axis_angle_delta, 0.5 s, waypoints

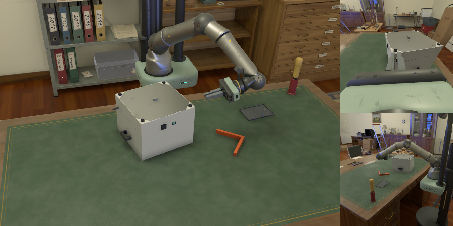R 621 55 228, -3 -98 -21, -100 1 10, 6. Base. Camera 1849 -495 1065, -78 25 -57, 29 96 2

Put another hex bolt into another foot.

position: 0.1 -5.3 0.1; rotation: -0.97 0.22 -0.06 0.8; gripper: 0.0
